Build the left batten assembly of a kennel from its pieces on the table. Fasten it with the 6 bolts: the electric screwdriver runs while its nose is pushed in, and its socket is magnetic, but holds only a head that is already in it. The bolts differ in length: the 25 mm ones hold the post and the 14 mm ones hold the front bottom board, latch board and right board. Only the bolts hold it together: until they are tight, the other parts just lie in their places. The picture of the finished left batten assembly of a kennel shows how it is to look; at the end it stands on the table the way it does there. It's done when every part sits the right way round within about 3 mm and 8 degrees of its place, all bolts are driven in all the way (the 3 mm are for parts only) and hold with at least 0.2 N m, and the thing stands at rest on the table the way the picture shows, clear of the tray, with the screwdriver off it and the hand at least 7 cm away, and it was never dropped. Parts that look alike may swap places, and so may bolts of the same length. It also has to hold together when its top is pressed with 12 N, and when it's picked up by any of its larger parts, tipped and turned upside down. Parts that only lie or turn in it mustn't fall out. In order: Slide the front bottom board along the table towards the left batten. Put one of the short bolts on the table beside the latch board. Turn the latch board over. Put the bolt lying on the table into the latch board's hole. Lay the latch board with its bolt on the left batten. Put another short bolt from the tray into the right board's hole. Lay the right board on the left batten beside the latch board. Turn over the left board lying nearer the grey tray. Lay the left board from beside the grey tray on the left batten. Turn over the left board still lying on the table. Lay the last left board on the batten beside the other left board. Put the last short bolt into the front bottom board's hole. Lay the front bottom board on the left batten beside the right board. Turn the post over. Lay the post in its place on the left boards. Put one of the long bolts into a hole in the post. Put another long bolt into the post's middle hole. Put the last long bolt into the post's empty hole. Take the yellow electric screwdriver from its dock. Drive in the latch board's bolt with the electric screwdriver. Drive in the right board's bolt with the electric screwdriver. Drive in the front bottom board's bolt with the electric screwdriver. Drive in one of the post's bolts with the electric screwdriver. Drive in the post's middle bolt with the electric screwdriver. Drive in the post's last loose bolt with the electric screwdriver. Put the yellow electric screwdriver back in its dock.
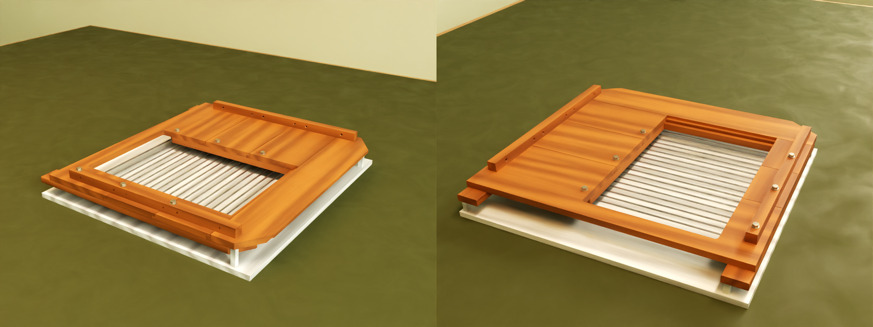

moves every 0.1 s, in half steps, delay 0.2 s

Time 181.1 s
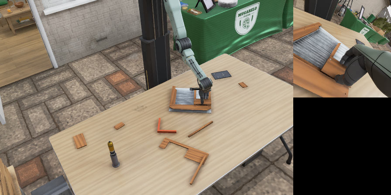C539 R574819625500600498518502598046t519522648i527585650m505589650r484582645e544726668

hold
hold
hold
hold
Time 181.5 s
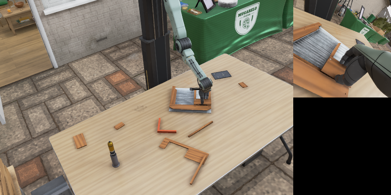C539 R574819625500600498518502598046t519522648i527585650m505589650r484582645e544726668

hold
hold
hold
hold
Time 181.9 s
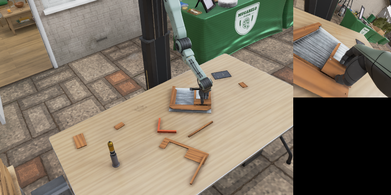C539 R574819625500600498518502598046t519522648i527585650m505589650r484582645e544726668

hold
hold
hold
hold
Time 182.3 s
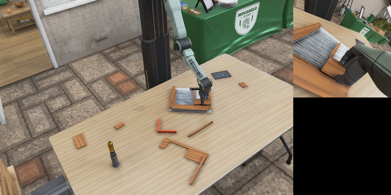C539 R574819625500600498518502598046t519522648i527585650m505589650r484582645e544726668

hold
hold
hold
hold
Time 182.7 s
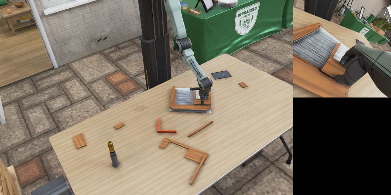C539 R574819625500600498518502598046t519522648i527585650m505589650r484582645e544726668

hold
hold
hold
R498502501
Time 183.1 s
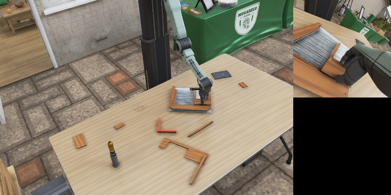C539 R574819625500600498518502598046t519522648i527585650m505589650r484582645e544726668

R498504501499500502500
R500504500
R500506500
R500506500
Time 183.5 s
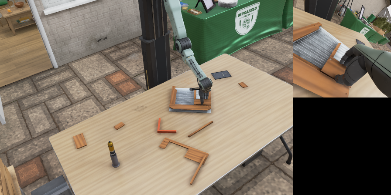C539 R574819625499600497518503598046t519522648i527585650m505589650r484582645e544726668

R500504500
R500504500
hold
hold
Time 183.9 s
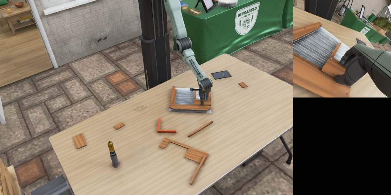C539 R574820625499600497518503598046t519522648i527585650m505589650r484582645e545725667

hold
hold
hold
hold
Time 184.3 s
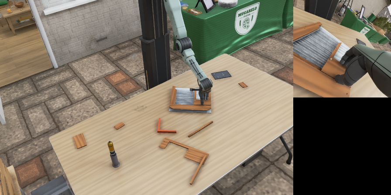C539 R574820625499600497518503598046t519521648i527585649m505589650r484582645e545725666

hold
hold
hold
Ri500490498
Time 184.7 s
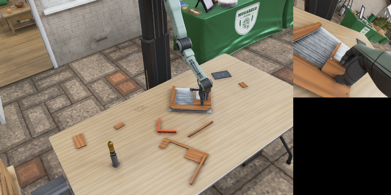C539 R574820625499600497518503598046t519521648i527585649m505589650r484582645e545725666

Rt501513498i500493499m500496499r500502500
Rt501505500i500501500m500501500r500507501
Rt500498500i500508500m500504500r500511500
Rt500497500i500509500m500505500r500509500
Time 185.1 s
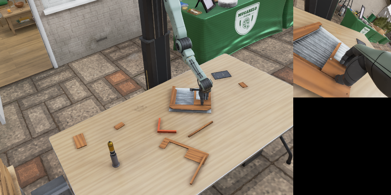C539 R574820625499600497518503598046t519521648i527585650m505589650r484583645e545725666

Rt500496500i500510500m500505500
Ri500504500m500502500r500502500
Ri500501500
Ri500499500
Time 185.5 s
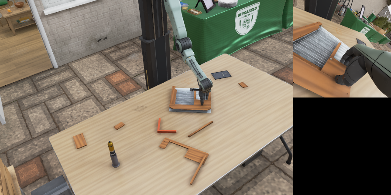C539 R574820625499600497518503598055t519520648i527594650m505594650r484594645e545725667

Rt500498500
R499502498
R499500496
R498500492
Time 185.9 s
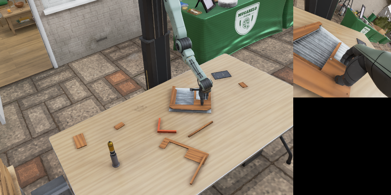C539 R574820625499600497518503598056t519519648i527595650m505595650r484594645e545725667

hold
R500500494
R501492498
R501484502
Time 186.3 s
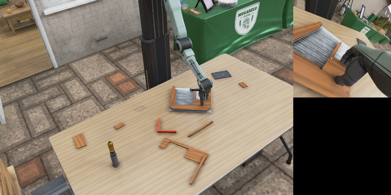C539 R573820624499600497518503598057t519518648i527594650m505595650r484594645e545724666

R507470502502498499500t500501500
R515456500
R532446495502498499500
R549442490504498499500
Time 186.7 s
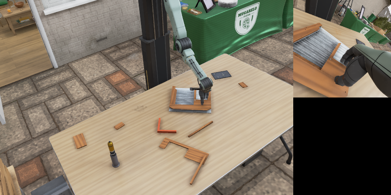C539 R574818624499600497518503598058t519518648i527594650m505595650r484594645e544725667

R551450488506498498500
R537466492
R521482494
R508494498502500499500
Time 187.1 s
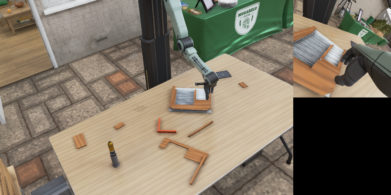C539 R582806623500600499517501599057t519518648i527594650m505595650r484594645e548724666

R500498500
hold
hold
hold
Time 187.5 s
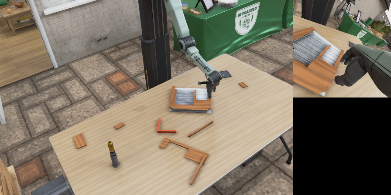C539 R586802622500600501516499599057t519518648i527594650m505595650r484594645e550722664

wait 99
Rt500498501i500502501m500497499
Rt500490501i498511502m500482491r500491497
Rt500481501i495518501m501467472r500471483
Rt501479500i494524498m502464454r502456455
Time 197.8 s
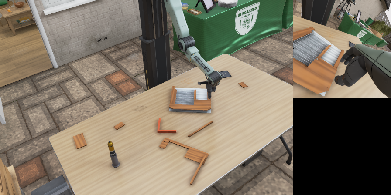C539 R586802622500600501516499599057t519518649i527595650m505594649r484594645e550722664

Rt500480498i495516498m502479453r503468447
Rt500487498i497511498m501492475r502487457
Rm501497491
Rm500500496r500500492
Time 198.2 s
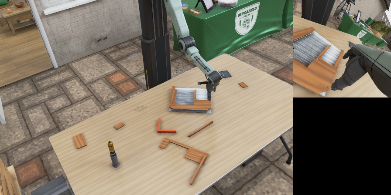C539 R586802622500600501516499599074t520494649i521621650m507553602r486550601e550722664

Rm500501496
hold
hold
hold
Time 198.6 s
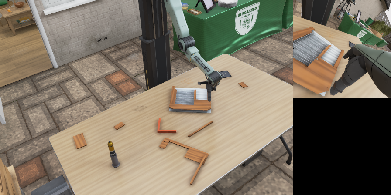C539 R586802622500600501516499599081t519487648i520623649m508552590r486549580e550722664

hold
Rt500505501i500499500
R504496499500506500500t500508501i500495501
R510490497501512502500t500510501i500493501
R517482495501522502500t500510500i500494499
R528472494501534502500t500511500i500496498
R533464493502544501500t500511500
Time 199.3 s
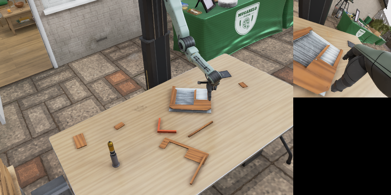C539 R587801622500600501521499598068t520495649i520613652m508553590r486549580e550722664

R539460489502550501500t500509498i500496499
R540458489502554501500t500510493i500493500
R543458490504556499500t501511485i499491496
R543460490504556499500t502510482i500490489
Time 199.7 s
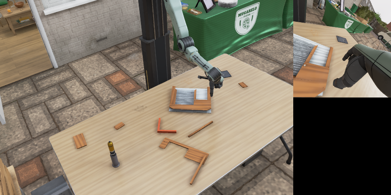C539 R593795620498600503546498589054t520507649i520609650m508553590r486549580e548724666

R542460488502556499500t502507488i502490485
R542462488502556499500t501507494i502491485
R542464488504556499500t500509499i502491492
R542466488504556499500t500510500i501491497
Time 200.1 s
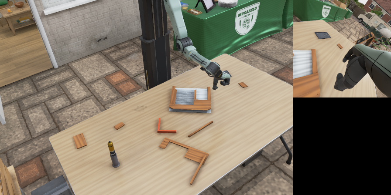C539 R604784618499600506582497557031t522523630i520594639m508553590r486549580e546727671

R542468488503554497500t500506500i501490500
R543470490501554498500i501490500
R543470490501556498500t500502500i501490500
R541470491501556498500t500505500i501494500
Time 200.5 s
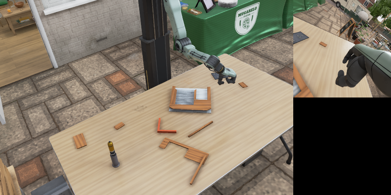C539 R613777615503600509598496518015t522533629i523582631m508553590r486549580e545730676

R541468491501556498500t500508500i501495500
R541468491501556498500t500499499i500497499
R543468490501556498500t501503497i501491496m500500497r500500497
R543470490501554498500t501508494i502487493m500500496r500500496
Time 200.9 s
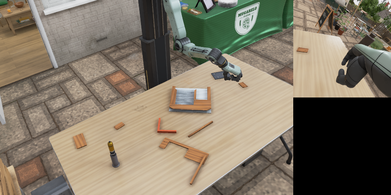C539 R623769613507599509597495475005t522538629i524572631m508552590r486549580e545732683

R541472491501554498500t502513494i503486493m500500496
R541474491499556496500t501511496i501493496m500500496r500500497
R543474490499556496500t499498503i498510505m500500503r500500503
R543476492499556498500t499497504m500500503
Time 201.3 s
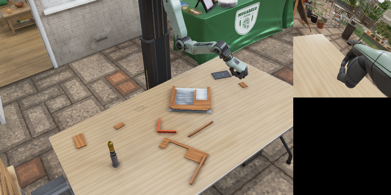C539 R633763610512599507577495437000t523545624i526560625m508552585r486549576e548733686

R543478492499556498500r500500504
R543480490499556498500m500500503
R543480490499556498500m500500502
R540480493498550499500
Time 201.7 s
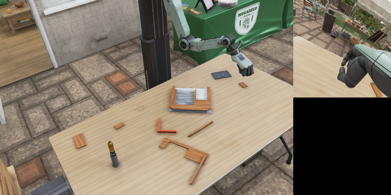C539 R642757608517599501544493410000t522543628i524569630m508552587r486549579e555731688

R536484494498544499500
R526488495498534499500
R517492495498522499500
R508496498500512500500
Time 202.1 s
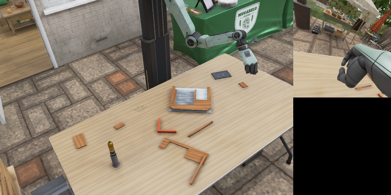C539 R651753606518598494506492400000t522543629i524570630m508552589r486549580e567726686

hold
hold
hold
hold
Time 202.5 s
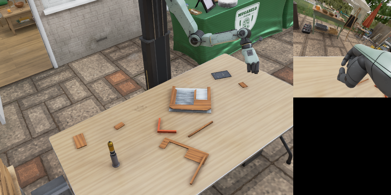C539 R653752605517598491495492400000t522543629i524570630m508552589r486549580e571723685

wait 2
B500500501
R503500503 B499500504
R509500510500498500500 B497500510
R516500519500496500500 B495500516
R519498524500496500500 B493500520
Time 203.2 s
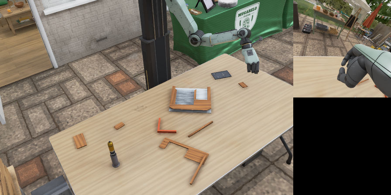C539 R654752606517598491496492400000t522543629i524570630m508552589r486549580e571723686

R519498524500496500500 B492500525
R517498524500496500500 B491500530
R517500524500494500500 B489500535
R517500522 B487500540
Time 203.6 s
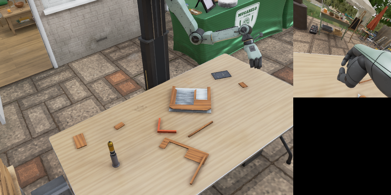C539 R663752622518598493505492400000t522543629i524570630m508552589r486549580e573723693

R515500525500496500500 B486499544
R513498525499496498500 B485499548
R510498522499496498500 B483499551
R507500519500496500500 B482499554
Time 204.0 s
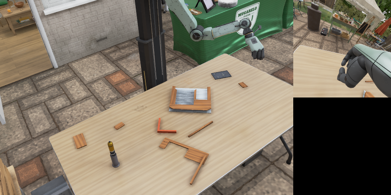C539 R675752650519598496520492402000t522543629i524570630m508552589r486549580e575723707

R505500519 B482499557
R505498519500498500500 B481499560
R505498517500496500500 B480499563
R504500515 B479499565
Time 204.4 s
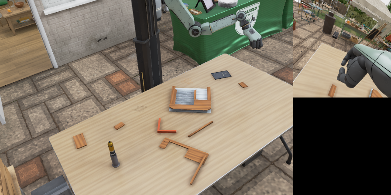C539 R682752684519598499536492407000t522543629i524570630m508552589r486549580e573723725

R502500514500498500500 B478499567
R501498510 B478499568
R498498509 B478498569
R500500506500498500500 B478498569
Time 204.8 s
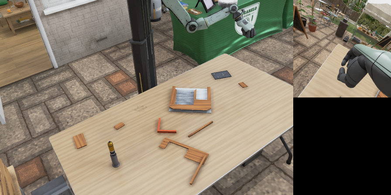C539 R682752728519598503555492417000t522543629i524570630m508552589r486549580e567723745

B478498568
R499500496 B478498567
B478498567
R500498494 B479498565
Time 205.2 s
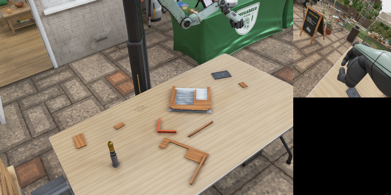C539 R670752779517598508575492434000t522543629i524570630m508552589r486549580e556723764

R502498493500502500500 B479498564
R504500491 B480499562
R504500491 B481499560
R505500488502502499500 B481499558
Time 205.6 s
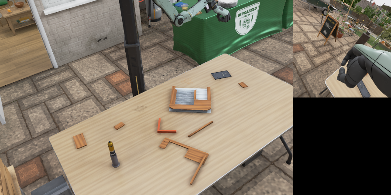C539 R650752816516598511586492450000t522543629i524570630m508552589r486549580e542723779

R505500488 B482499555
R504500486500502500500 B484499552
R508500483500502500500 B485499548
R512500482500504500500 B486499544
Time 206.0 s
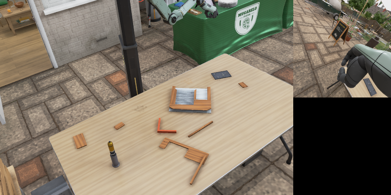C539 R628752843514598514593492465000t522543629i524570630m508552589r486549580e527723789

R515500479500504500500 B487499539
R515500479500504500500 B489499535
R515500479500504500500 B490499531
R517500479500504500500 B492499526
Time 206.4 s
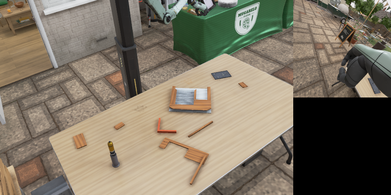C539 R610752860512598515597492476000t522543629i524570630m508552589r486549580e516723794

R517500479500504500500 B493499521
R518500476500504500500 B495499516
R520500476500504500500 B497499510
R520500476500504500500 B499499505
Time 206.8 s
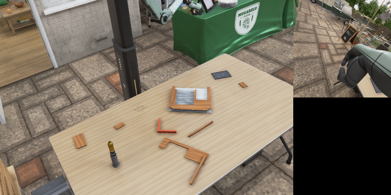C539 R600752866511598516598492481000t522543629i524570630m508552589r486549580e509723795

R519502478500504500500 B497499502
R514502484500504500500 B491499501
R507500488 B482499500
R501494487 B473500497
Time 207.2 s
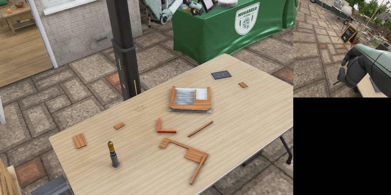C539 R601752863511598516598492480000t522543629i524570630m508552589r486549580e509723794

R500494485499502498500 B465500494
R504496486 B458500495
R503498495500502500500 B452500496
B447500495
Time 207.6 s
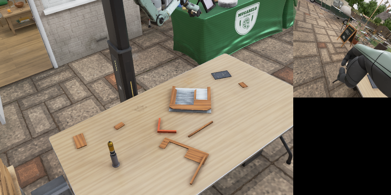C539 R592752856512598515597492479000t522543629i524570630m508552589r486549580e499723788

B444501496
B441501496
R496498501 B440501498
R495500504 B440501499
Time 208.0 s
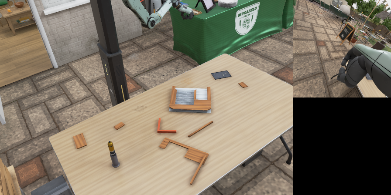C539 R573752845512598515597492478000t522543629i524570630m508552589r486549580e479723778

R497500505500498500500 B443501499
R497502505 B446501500
R499502504 B450501500
R499502504 B455501501
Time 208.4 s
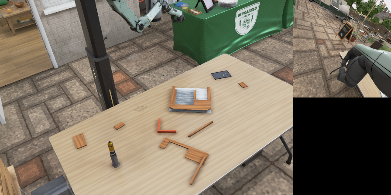C539 R549752832512598515597491478000t522543629i524570630m508552589r486549580e456723765

R499500504 B462500502
B470500502
B479500500
R506504500 B488500500
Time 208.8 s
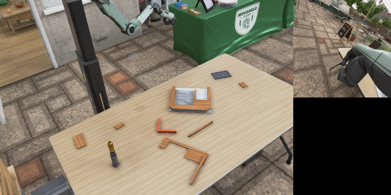C539 R530752824512598515597491479000t522543629i524570630m508552589r486549580e438723756

R508504498 B496500500
R508504498 B501500497
R510502491500502500500 B503500490
R516500481500504500500 B504500483
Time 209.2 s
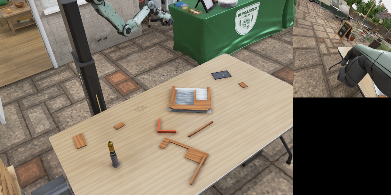C539 R525752820512598515597491478000t522543629i524570630m508552589r486549580e433723753

R519498472500504500500 B506500476
R522500467500506500500 B508500470
R522502467501506502500 B510500464
R521502469501506502500 B511500458
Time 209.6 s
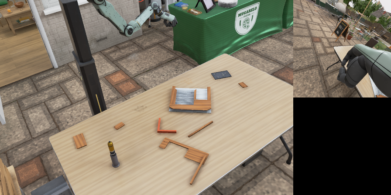C539 R535752810513598514595491472000t522543629i524570630m508552589r486549580e438723750

R519500470500506500500 B512500453
R513500472499504498500 B513500448
R511498472500504500500 B514500444
R509500473500504500500 B515500440
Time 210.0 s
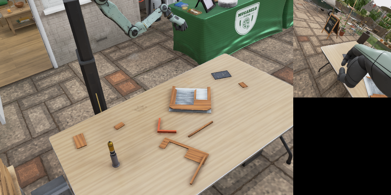C539 R553752788514598512590492458000t522543629i524570630m508552589r486549580e449723742

R508500477500504500500 B516499437
R505500480500504500500 B516499435
R503500482 B517499434
R501500487 B517499433
